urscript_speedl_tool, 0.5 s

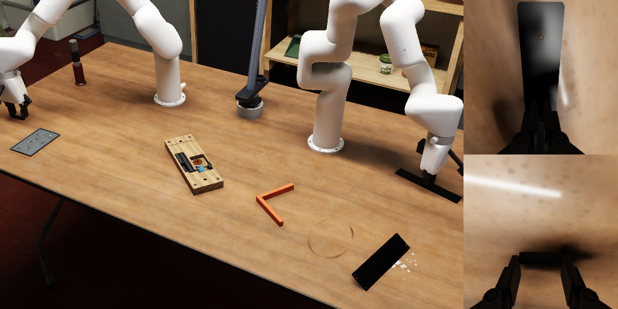R -805 1016 1695, 0 100 0, -94 0 35, 48. L 616 1020 1288, 0 100 0, -70 0 -71, 7. Camera 1049, 0 58 81, 100 0 0

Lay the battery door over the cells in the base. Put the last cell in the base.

speedl(in_tool([-0.001, 0.000, -0.034, 0.00, 0.00, 0.00]), a=5) # right
rq_move(134) # right
speedl(in_tool([0.001, 0.001, -0.045, 0.00, 0.00, 0.00]), a=5) # left
rq_move(255) # left
